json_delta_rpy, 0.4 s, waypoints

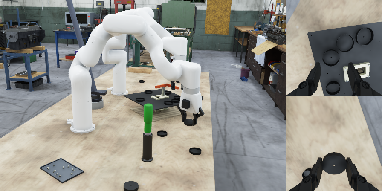R 593 -266 81, 1 14 -99, 89 -45 -6, 51. L 505 38 163, 1 -18 -98, -80 -60 10, 59. Camera 630 -1581 596, -19 94 -29, 98 21 2

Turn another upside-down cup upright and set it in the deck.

{"right": {"position": {"x": -39.6, "y": 68.3, "z": 67.1}, "rotation": {"roll": 28.6, "pitch": -5.3, "yaw": 7.6}, "grip": 0.47}, "left": {"position": {"x": -10.1, "y": -1.5, "z": 37.6}, "rotation": {"roll": -24.7, "pitch": 10.5, "yaw": 13.8}, "grip": 0.72}}
